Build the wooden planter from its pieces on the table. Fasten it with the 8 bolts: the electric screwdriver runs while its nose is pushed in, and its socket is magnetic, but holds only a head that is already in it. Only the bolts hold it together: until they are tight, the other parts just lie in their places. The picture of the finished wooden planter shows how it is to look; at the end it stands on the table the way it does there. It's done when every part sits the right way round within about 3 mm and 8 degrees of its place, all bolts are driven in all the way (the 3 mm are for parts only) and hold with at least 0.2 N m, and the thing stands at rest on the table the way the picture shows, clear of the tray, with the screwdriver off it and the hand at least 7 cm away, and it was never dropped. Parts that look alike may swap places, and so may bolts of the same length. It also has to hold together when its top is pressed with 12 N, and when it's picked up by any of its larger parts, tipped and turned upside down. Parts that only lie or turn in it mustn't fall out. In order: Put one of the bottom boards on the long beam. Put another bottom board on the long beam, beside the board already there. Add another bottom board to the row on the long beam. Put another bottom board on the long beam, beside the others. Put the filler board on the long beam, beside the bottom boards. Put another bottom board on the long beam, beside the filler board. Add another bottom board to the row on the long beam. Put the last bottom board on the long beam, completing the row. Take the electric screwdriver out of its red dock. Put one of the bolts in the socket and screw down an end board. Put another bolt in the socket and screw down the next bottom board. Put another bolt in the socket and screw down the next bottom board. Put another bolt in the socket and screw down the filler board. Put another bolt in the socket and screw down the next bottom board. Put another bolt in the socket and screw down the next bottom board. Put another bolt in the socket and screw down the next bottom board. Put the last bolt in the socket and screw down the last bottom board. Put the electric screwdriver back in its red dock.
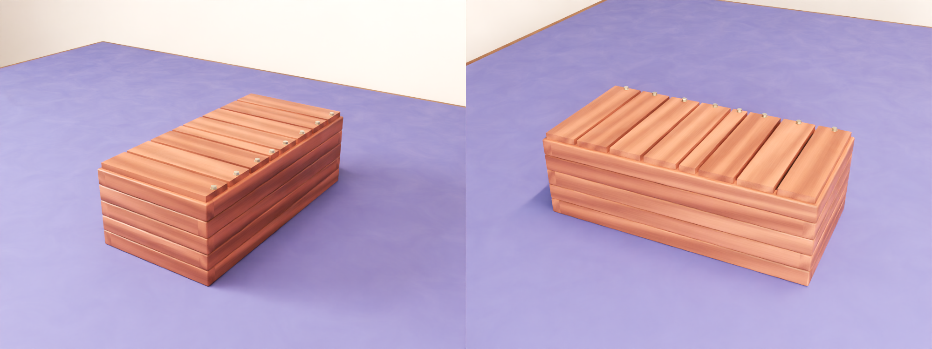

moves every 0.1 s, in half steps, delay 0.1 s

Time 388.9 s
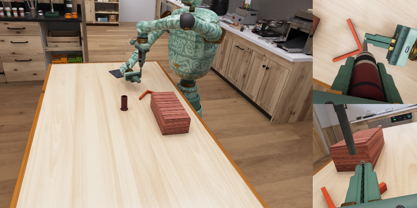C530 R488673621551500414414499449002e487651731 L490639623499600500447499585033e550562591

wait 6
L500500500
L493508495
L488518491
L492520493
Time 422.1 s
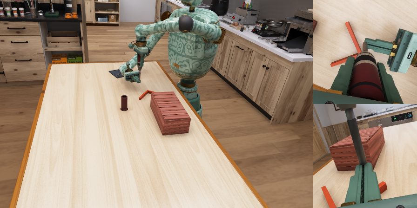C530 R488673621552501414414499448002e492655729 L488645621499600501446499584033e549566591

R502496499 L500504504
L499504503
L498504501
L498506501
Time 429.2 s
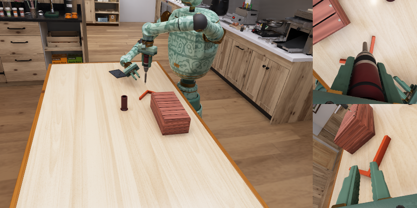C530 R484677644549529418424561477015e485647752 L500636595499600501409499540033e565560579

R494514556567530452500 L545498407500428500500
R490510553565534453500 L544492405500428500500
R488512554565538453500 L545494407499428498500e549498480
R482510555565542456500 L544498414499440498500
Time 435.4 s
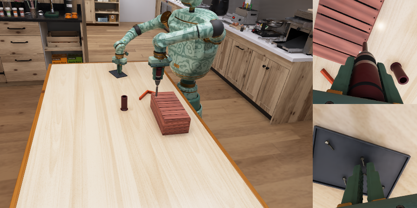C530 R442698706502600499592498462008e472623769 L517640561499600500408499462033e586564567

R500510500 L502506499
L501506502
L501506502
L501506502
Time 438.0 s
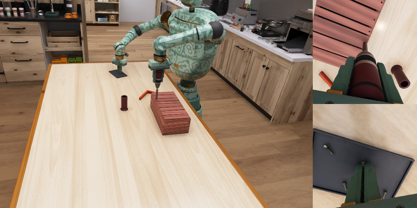C530 R442700707502600499592498462002e473623769 L517644561499600500408499462033e585566566

hold
hold
hold
hold
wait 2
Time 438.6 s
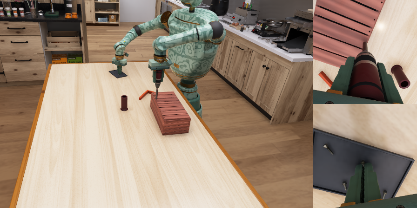C530 R442700707502600499592498462002e473623769 L517644561499600500408499462033e585566566

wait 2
R502496499
R508478498 L502502499
R517460493500496500500 L502508499
R541458480494482497500 L501510502
R566468466487464493500 L501508502
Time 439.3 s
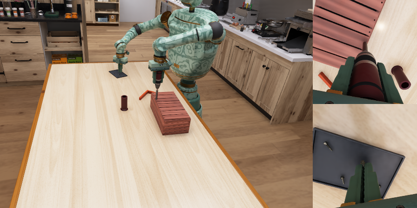C530 R446693704503600498594497467002e472621770 L517645561499600500408499462033e585567566

R573482463479442491500 L501508502
R568490461473426492500 L502510499
R564492463468420495500e507490517
R565494465464420497500 L500508500
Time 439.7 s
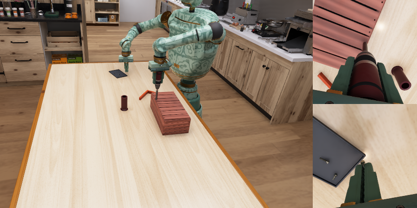C530 R459690697511598485599491509002e473620772 L517646561499600500408499462033e585567566

R565494465460420501500
R562494464459422504500
R562492464457424510500
R564492463455426513500 L502508499
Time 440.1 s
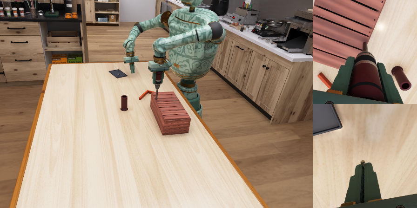C530 R474689688524591466573507568002e475619776 L517646561499600500408499462033e585567566

R561490462451428518500
R559490459447430520500
R557488453446434522500
R554488448445436525500
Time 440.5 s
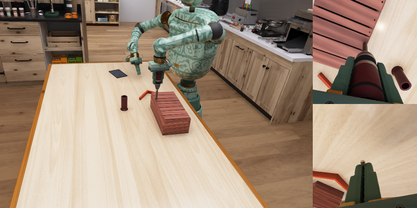C530 R486687680532581451534539586002e477621777 L517646561499600500408499462033e585567566

R547486445444440531500
R541486441441442534500
R533484439439446535500 L502508499
R526484436437450539500
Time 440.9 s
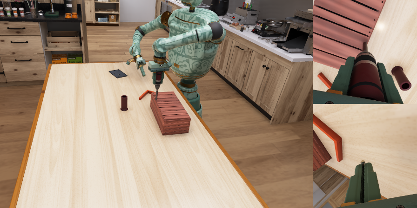C530 R495684668540566437485573567002e478627774 L517646561499600500408499462033e585567566

R516484434436454542500
R509486433437458543500
R501484431434462545500 L500508500
R496484434434468545500
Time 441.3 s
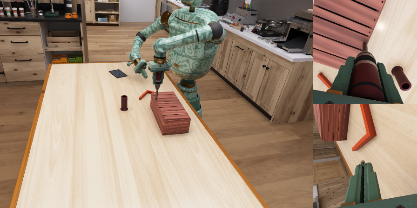C530 R499680654546547425446582518002e481636767 L517646561499600500408499462033e585567566

R492488447446476539500
R491490462458484532500 L502508499
R492492468464488526500
R492492468465490524500
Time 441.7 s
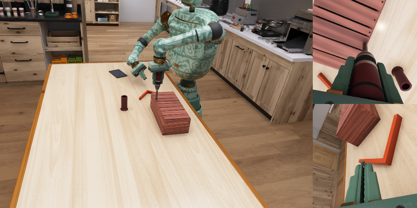C530 R497678643549529418425562476002e486646756 L517647561499600500408499462033e585568566

R489492467466492525500
R489492467464494526500
R487492468464494526500
R487494468466494525500
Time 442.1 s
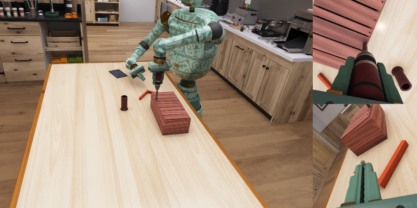C530 R495676636550516415417538459002e489651749 L517647561499600500408499462033e585568566

R486492466468494524500
R484492463470496523500
R483492461470498523500
R484492463471500523500
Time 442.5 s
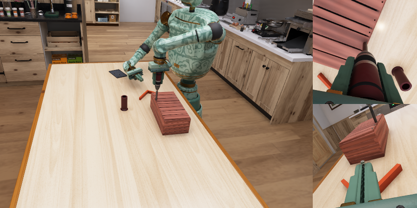C530 R492675629551507414415516450002e491654742 L517647561499600500408499462033e585568566

R483492461477500517500 L502508499
R484494463488500511500
R489496476496500505500
R497498490
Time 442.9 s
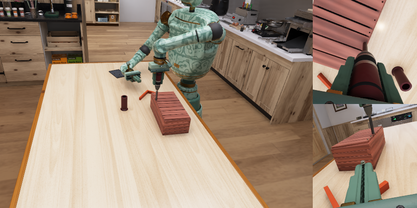C530 R488673622551500414414499449002e491654730 L517647561499600500408499462033e585568566

hold
R500500500
hold
L502508499
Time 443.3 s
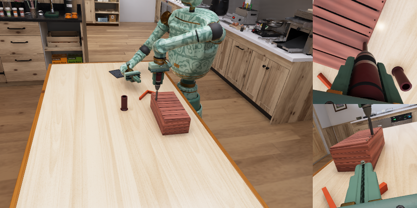C530 R488673621551500414414499449002e491654730 L517647561499600500408499461033e585568566

hold
hold
hold
R500500500498500501500
hold
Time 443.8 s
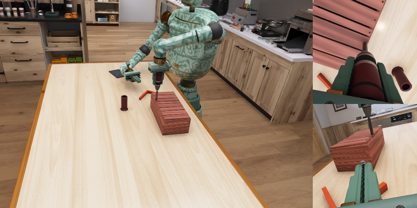C530 R488673621551500414414499449002e491654730 L517647561499600500408499462033e585568566

hold
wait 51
L502498499
L502484499
L496470505
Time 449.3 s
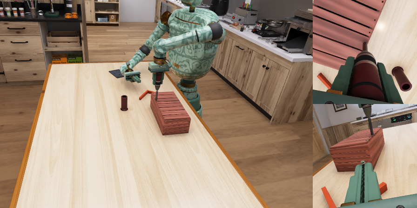C530 R488673621551500414414499449002e491654730 L517646561499600500408499462033e585567566

L484456513500502500500
L461458533499516498500
L436472549498538501500
L422482565498556501500
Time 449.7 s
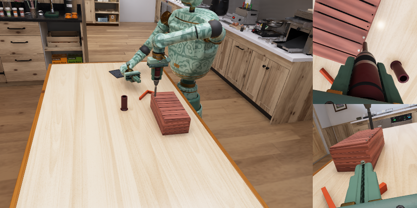C530 R489673621551500414414499449002e491654730 L514640564499600500406499466033e582564568

L423486576500566500500
L436486587500570500500
L450488596501570502500
L464490602499570503500
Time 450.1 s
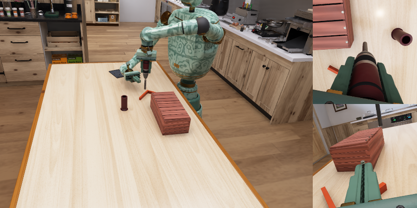C530 R488673621551500414414499449002e491654730 L498637579500600500401500512033e567564576

L477490608501570502500
L485490611500570500500
L490490610500570500500
L492494607500562500500
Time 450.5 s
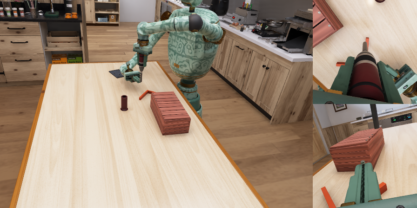C530 R488673621551500414414499449002e491654730 L491635604499600500424499564033e557561585

L495500599500548500500
L497512574500530500500
L500526541
L500524516
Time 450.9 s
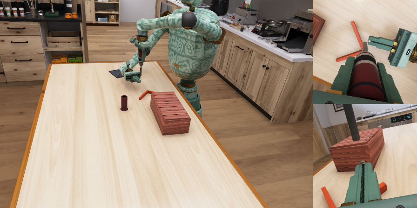C530 R488673621551500414414499449002e491654730 L490636621499600500446500584033e552561591

hold
hold
hold
hold
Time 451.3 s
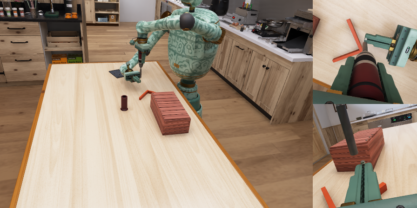C530 R488673621551500414414499449002e491654730 L490639623499600500447499585033e550563591

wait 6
L501498502
L497506499
L489514497
L488518495
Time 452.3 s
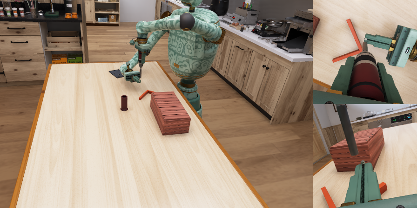C530 R488673621551500414414499449002e491654730 L489640623499600500446499584033e550563591

L494516497
L500512500
L503508501
L502508499
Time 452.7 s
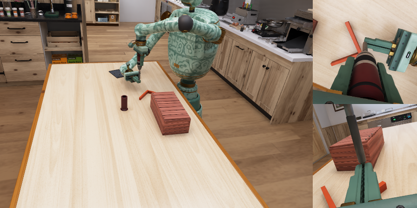C530 R488674621551500414414499449002e491654730 L488644622500600500446499584033e549566592

L502508499
L503508501
hold
L502504504
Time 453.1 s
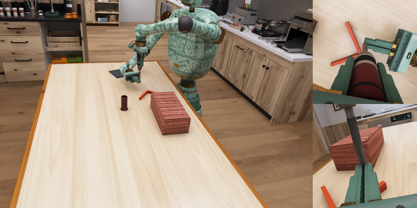C530 R488674621551501414414499449002e491654730 L488645622499600501446499584033e549566591

hold
L500502504
L499504503
L498504501
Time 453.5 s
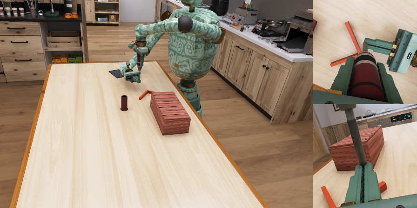C530 R488674621551501414414499449002e491654730 L488645622500600500446500584033e548566592

L499504498
L502504499
L504504498
R503494501
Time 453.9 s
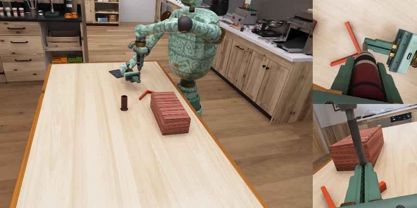C530 R488674621551501414414499449003e491654730 L487645622500600501446500584033e548567592

L503504501
L504506503
hold
hold
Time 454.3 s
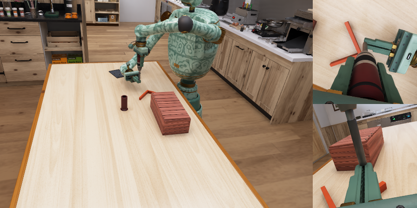C530 R488674621551501414414499449003e491654730 L488645622499600501446499584033e549567591

L501504502
L500500500
L501498502
hold
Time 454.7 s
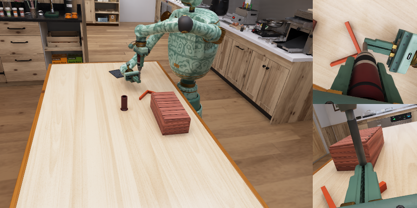C530 R488674621551501414414499449003e491654730 L488645622499600500446499584033e549566592

hold
hold
hold
hold
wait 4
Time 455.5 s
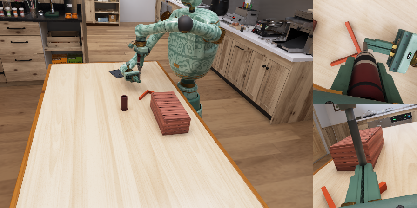C530 R488674621551501414414499449002e491654730 L488645622500600500446499584033e549566592

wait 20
R502496499500500500516
hold
hold
L500496500
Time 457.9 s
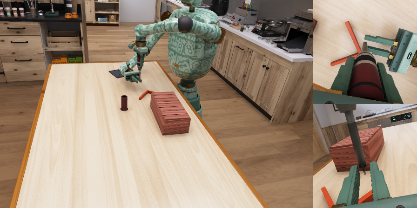C530 R488673621551501414414499449018e491654730 L488645622500600500446499584033e548567592

hold
L501488502
R500500504 L502482499
R490500519 L503468494
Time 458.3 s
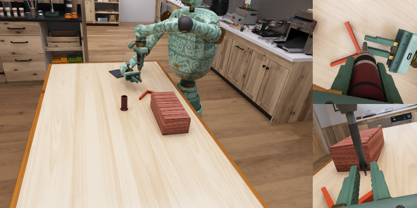C530 R488673621551500414414499449018e491654730 L488645622499600500446499584033e549566592

R478502535 L508460486
R468506554506500506500 L520464462500488500500
R461510567514498513503 L533474434500474500500
R454516578527498524500 L538484415500456500500
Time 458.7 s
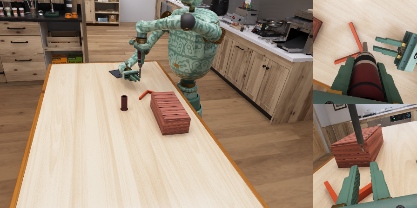C530 R484674628551503414414498449018e489653736 L490638618499600500444499583033e552562589

R450522584540498535497 L541490412500444500500
R447524590548496542500 L542494411500438500500
R445524591549494544497 L542496411500436500500
R446524593551494543497 L542494411500438500500
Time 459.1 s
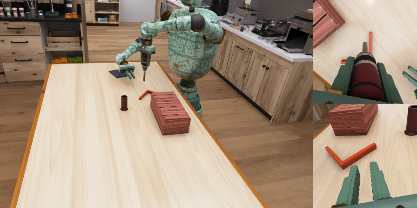C530 R474679646547537420416492447018e479642752 L498636600499600500417499556033e564561579

R443522597551494543497 L543494408500436500500
R441520596550492541497 L542494411500438500500
R439520597552490540497 L542496409499438498500
R440520599554490541500 L541494407499436498500e544500481
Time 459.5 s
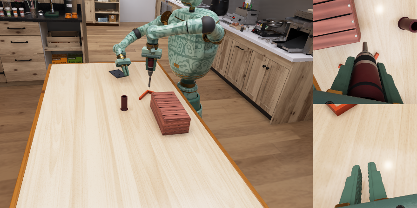C530 R462684666533575442422488439012e471626762 L507635580498600500401498512033e576562571

R442518602556490540500e484454509 L541494407500438500500
R441514601555488538500 L541498416498450501500e538504486
R442516598553488535500 L538508424500466500500
R447516586539492526500 L522512449500484500500
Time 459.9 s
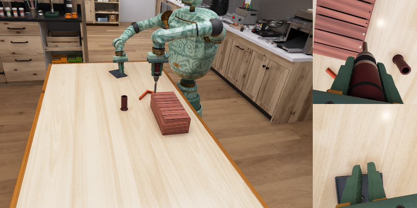C530 R449688688511597478429492430010e468617764 L516636562499600500405499469033e585563567

R460524572524496514503 L514524476
R476532547511498508500 L506518494497500499500
R487534523504498503497
R497522506
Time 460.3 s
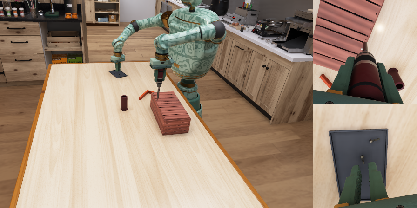C530 R440693702499600498433497426013e467614766 L519639554499600500407499462033e588566566

hold
R503500501
hold
hold
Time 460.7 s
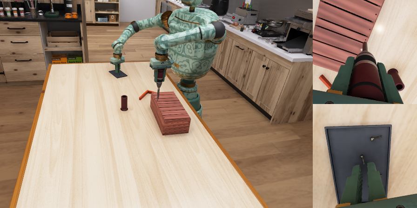C530 R440696703499600498433498426010e467615765 L519640554499600499407499462033e587566566

R500500500500500500503
hold
R500498500500500500497
hold
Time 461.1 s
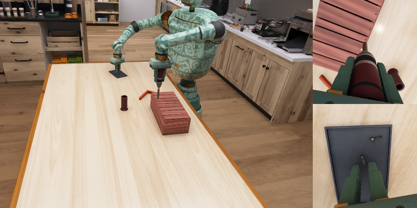C530 R440696703499600498433498426013e467615765 L519640554499600499407499462033e587566566

hold
hold
hold
hold
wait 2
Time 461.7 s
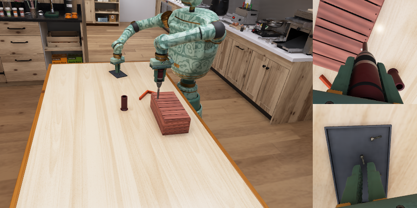C530 R439696703499600498433498426010e467615765 L519640554499600499407499462033e587566566

hold
hold
hold
hold
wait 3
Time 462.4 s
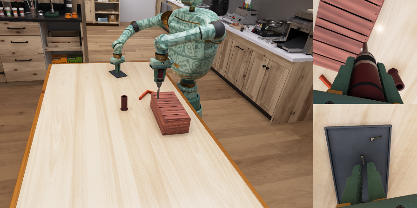C530 R439696703499600498433498426010e467615765 L519640554499600499407499462033e587566566

hold
L503500496
L502502492
L502504495
L500504500
L501506502
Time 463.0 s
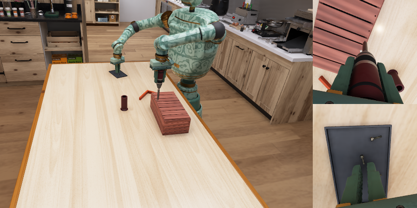C530 R439696703499600498433498426010e467615765 L519641553499600499407499462033e587567566

L501506502
L501506502
L501506502
L501506502
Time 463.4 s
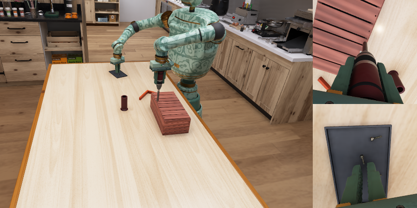C530 R439696703499600498433498426010e467615765 L519642553499600499407499462033e587567566

hold
hold
hold
hold
L500498500
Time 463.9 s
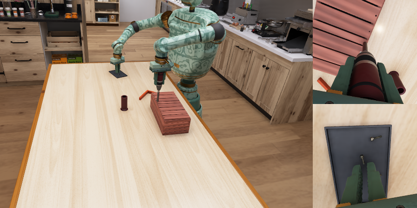C530 R439696703499600498433498426010e467615765 L519644553499600499407499462033e587568565

hold
hold
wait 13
R504504500
R507512496
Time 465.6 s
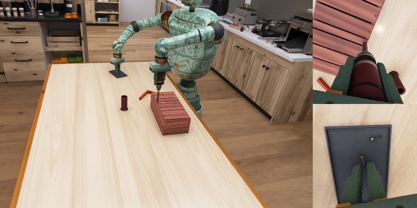C530 R440696703499600498433498426010e467615765 L519644553499600499407499462033e587568565

R507516496 L502498499
R504514498
R500508500 L502500499
L503500501
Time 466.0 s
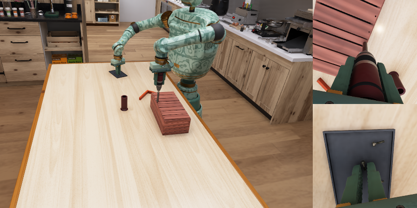C530 R441699702499600498433498425010e468617764 L519644553499600499407499462033e587568565

R501500502
L502498504
hold
hold
